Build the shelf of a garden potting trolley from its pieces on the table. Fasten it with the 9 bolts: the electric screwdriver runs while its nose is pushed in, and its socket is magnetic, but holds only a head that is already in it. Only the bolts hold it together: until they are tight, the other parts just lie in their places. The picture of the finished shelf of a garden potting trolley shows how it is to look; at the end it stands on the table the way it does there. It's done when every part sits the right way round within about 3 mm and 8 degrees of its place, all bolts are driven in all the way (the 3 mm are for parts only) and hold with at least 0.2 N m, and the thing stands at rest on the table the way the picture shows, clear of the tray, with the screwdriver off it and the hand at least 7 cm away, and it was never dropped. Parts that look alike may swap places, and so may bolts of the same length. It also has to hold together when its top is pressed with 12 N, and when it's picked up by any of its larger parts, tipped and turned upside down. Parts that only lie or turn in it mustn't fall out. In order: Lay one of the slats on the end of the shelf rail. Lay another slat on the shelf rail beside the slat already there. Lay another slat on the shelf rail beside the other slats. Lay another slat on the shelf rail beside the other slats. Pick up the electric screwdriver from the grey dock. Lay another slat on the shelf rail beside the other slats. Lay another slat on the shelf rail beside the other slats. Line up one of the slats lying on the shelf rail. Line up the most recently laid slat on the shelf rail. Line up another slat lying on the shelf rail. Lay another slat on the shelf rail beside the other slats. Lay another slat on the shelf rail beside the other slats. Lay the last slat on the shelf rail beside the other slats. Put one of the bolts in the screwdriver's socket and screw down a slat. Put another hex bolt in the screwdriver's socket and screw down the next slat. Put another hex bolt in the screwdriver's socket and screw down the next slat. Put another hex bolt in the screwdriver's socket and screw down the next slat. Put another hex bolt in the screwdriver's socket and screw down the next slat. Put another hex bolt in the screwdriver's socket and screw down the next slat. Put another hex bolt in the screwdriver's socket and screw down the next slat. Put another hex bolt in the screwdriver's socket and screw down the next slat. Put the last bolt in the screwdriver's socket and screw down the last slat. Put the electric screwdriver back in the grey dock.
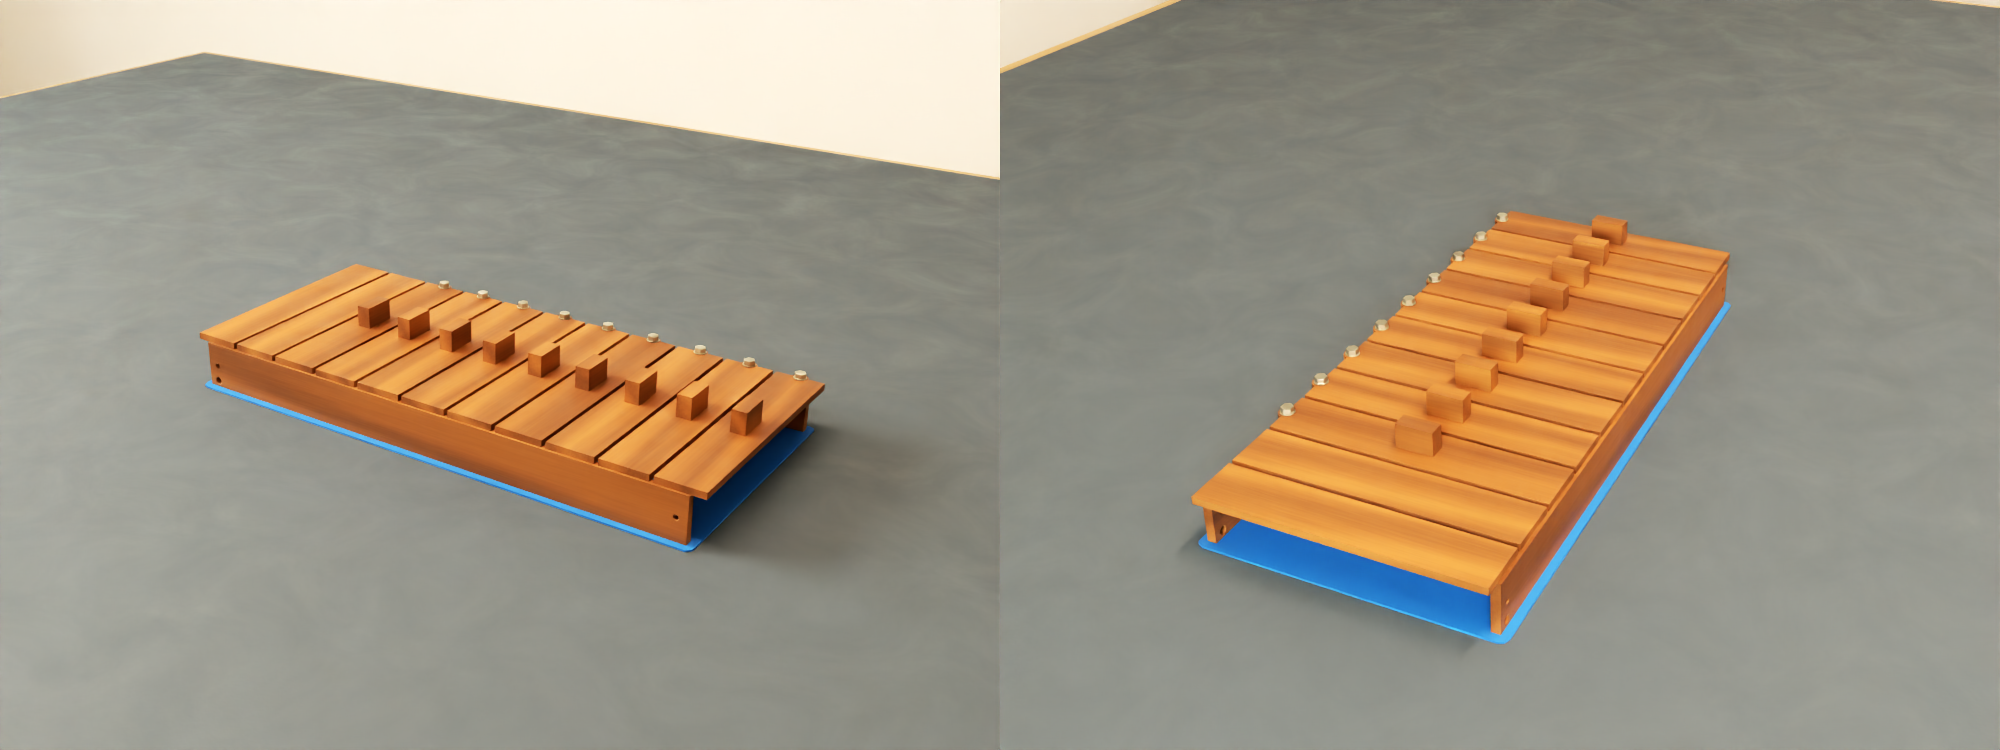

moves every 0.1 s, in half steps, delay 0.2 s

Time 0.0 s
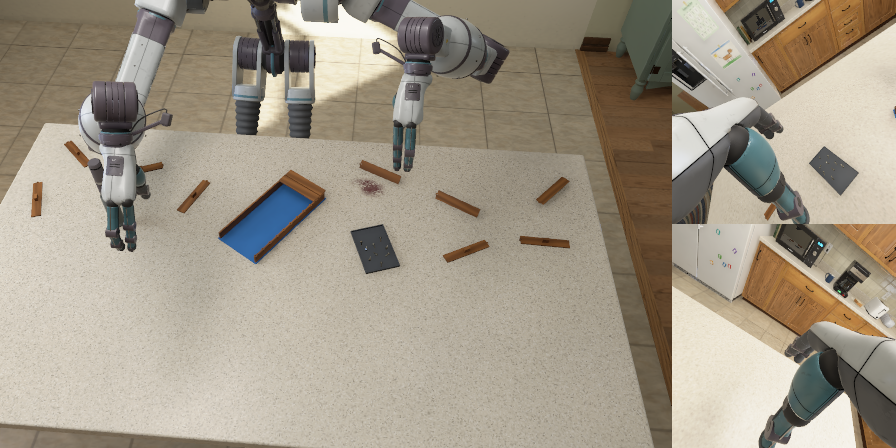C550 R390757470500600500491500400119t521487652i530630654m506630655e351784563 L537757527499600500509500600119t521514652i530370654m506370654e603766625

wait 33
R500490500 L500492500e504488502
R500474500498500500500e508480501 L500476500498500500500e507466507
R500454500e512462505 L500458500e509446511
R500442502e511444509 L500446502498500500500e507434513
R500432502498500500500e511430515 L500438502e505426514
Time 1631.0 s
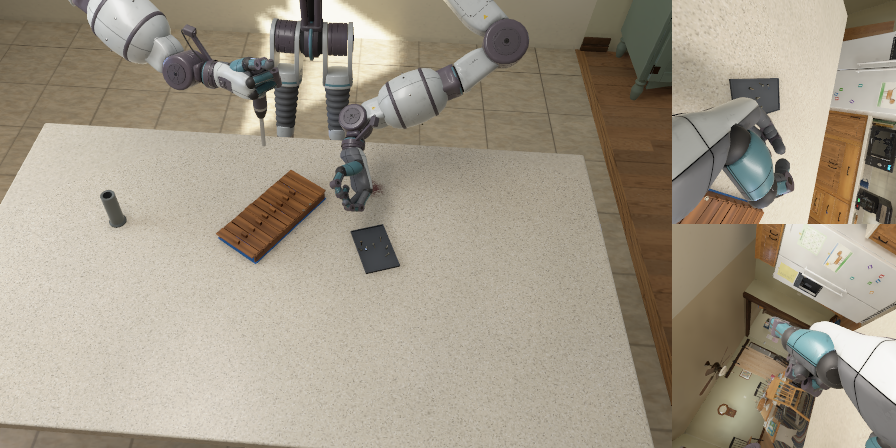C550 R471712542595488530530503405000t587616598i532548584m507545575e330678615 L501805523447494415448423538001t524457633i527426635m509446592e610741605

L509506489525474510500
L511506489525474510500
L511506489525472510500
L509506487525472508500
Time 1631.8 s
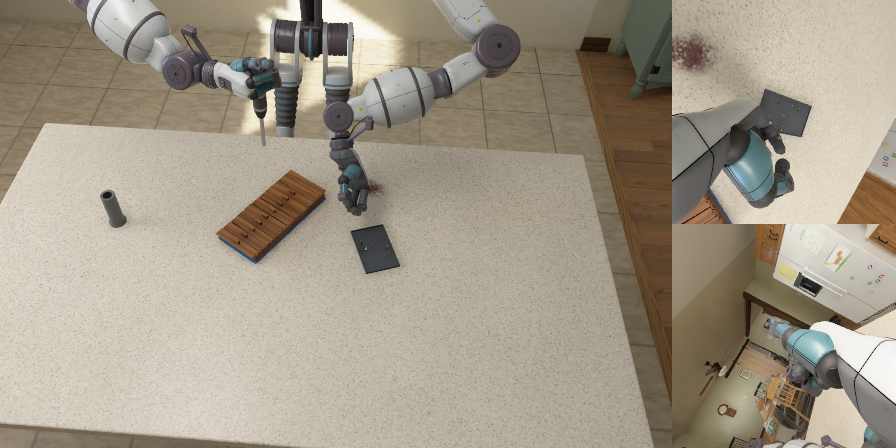C550 R471712542595488530530503405000t587616598i532548584m507545575e330679615 L507810519483524404456411486001t524457633i527426635m509446592e603743599

L513506487525472510500
L511506485525472510500
L509506485525474510500e480494480
L511506485525474510500
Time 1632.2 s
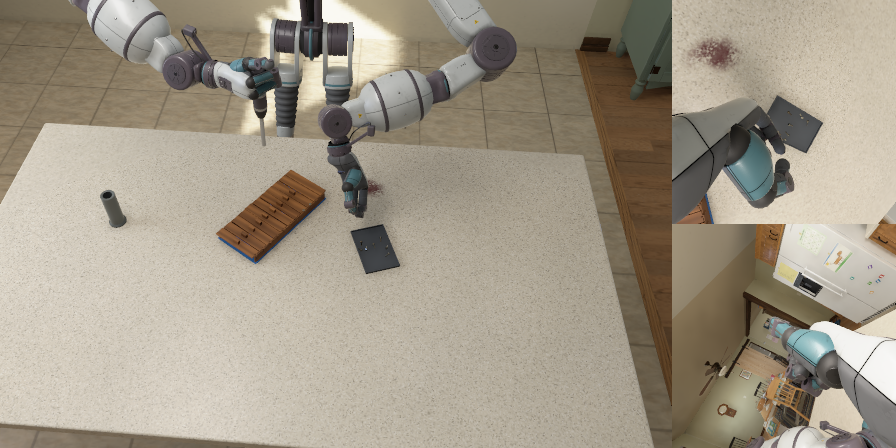C550 R472712542595488530530503405000t587616598i532548584m507545575e330679615 L511812516499540409469413462001t524457633i527426635m509446592e599743596

L513506485525474510500
L513508485525474510500
L515508485525474510500
L515506485525474510500
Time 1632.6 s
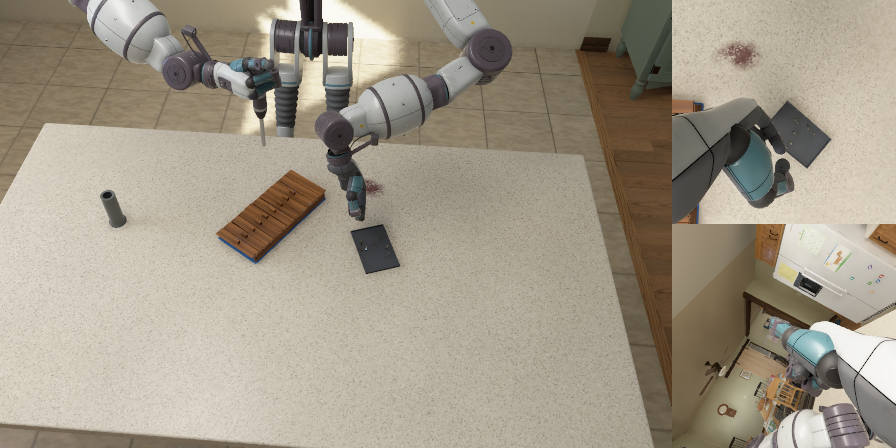C550 R471712542595488530530503405000t587616598i532548584m507545575e330679615 L514814514513557419484420442001t524457633i527426635m509446592e595742592

L515506485525474510500
L515508483525474510500
L515508483525474510500
L515508485525474510500
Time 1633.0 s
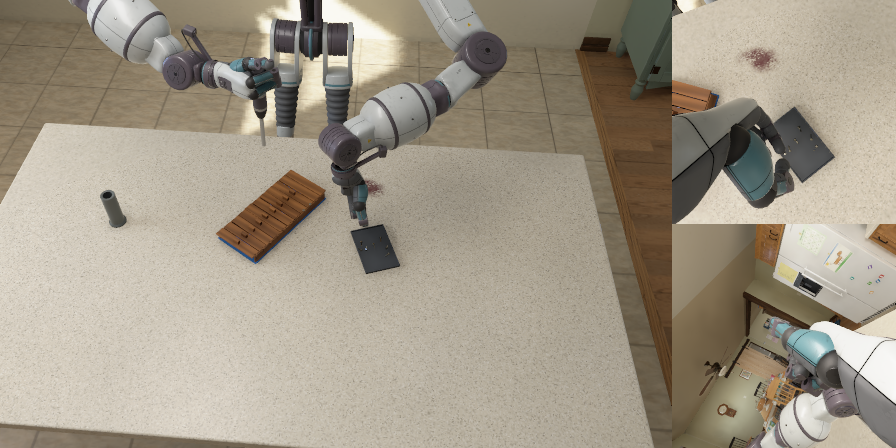C550 R472712542595488530530503405000t587616598i532548584m507545575e330679615 L517817511522572435503432426001t524457633i527426635m509446592e591743590

L515508485523474510500
L513510483523474510500
L515510483525474510500
L515508483525474510500
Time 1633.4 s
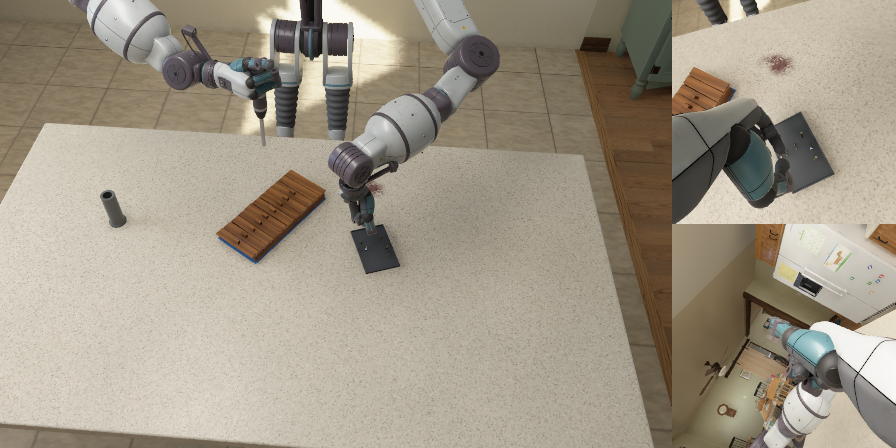C550 R472712542595488530530503405000t587616598i532548584m507545575e330679615 L520819509527585454524448418001t524457633i527426635m509446592e585744587

L517508483523474510500
L517510483523474510500
L519512484525474510500
L517510483523474510500
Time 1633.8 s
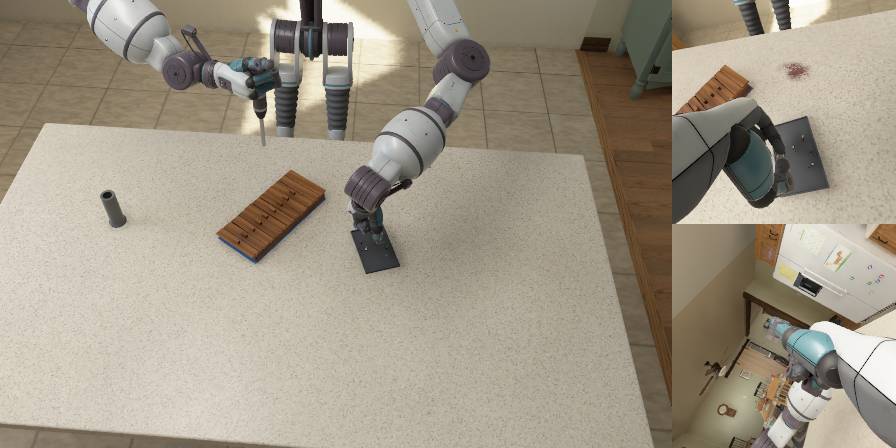C550 R471712542595488530530503405000t587616598i532548584m507545575e330679615 L524822506527594477544467417001t524457633i527426635m509446592e579745584

L517510483523474508500
L517512483523474508500
L517514485523476508500
L515518485519480506500
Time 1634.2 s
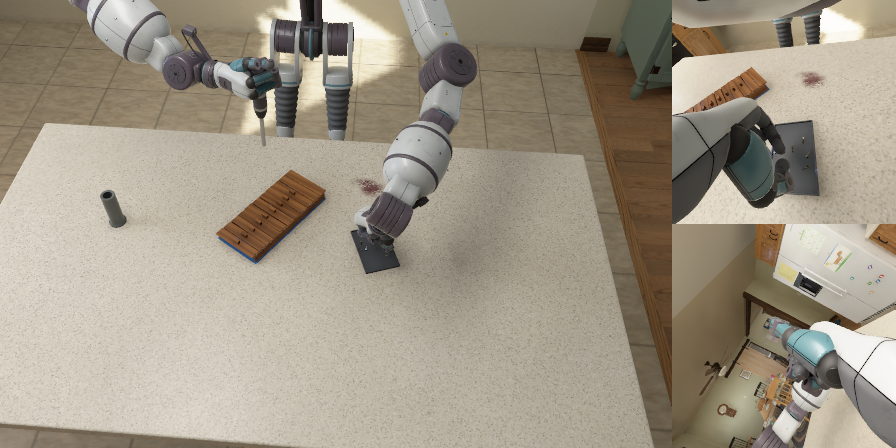C550 R472712542595488530530503405000t587616598i532548584m507545575e330679615 L527824503522598500562486423001t524457633i527426635m509446592e569744579

L509522489512486505500
L506528496506492501500
L504534500502496500500
L502532502
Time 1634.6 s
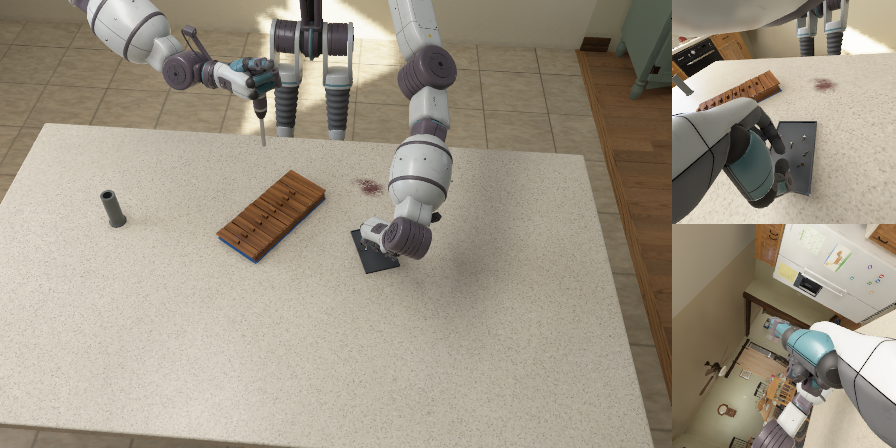C550 R472712541595488530530503405000t587616598i532548584m507545575e330679615 L529829501515598515572500431001t524457633i527426635m509446592e555742574

L500522500
L500512498
hold
hold
